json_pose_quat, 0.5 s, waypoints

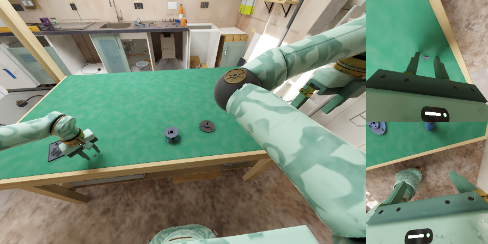R 395 -412 307, 0 0 -100, 0 -100 0, 110. L 486 383 28, 0 1 -100, -70 72 1, 36. Base. Camera 168 -9 553, 67 -7 -74, -11 -99 0
{"right": {"position": [0.395, -0.412, 0.307], "rotation": [0.000, -1.000, -0.001, -0.001], "gripper": 0.110}, "left": {"position": [0.486, 0.383, 0.028], "rotation": [0.001, 0.375, -0.927, -0.003], "gripper": 0.036}, "base": [0.000, 0.000, 0.000]}

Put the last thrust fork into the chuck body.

{"left": {"position": [0.486, 0.383, 0.007], "rotation": [0.001, 0.379, -0.925, -0.001], "gripper": 0.023}}
